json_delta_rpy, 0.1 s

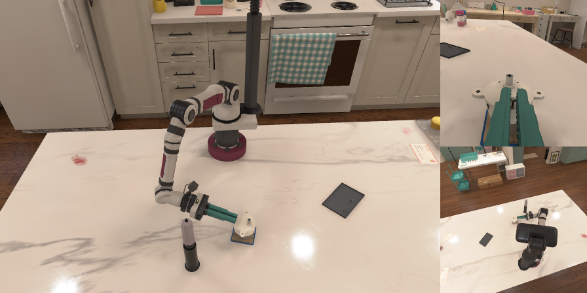R 448 -1 83, 30 93 -19, 95 -31 -1, 6. Camera 1133 -48 964, -77 1 -64, 3 100 -2

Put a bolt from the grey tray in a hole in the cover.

{"arm": {"position": {"x": -0.2, "y": 0.2, "z": -1.0}, "grip": 0.00}}
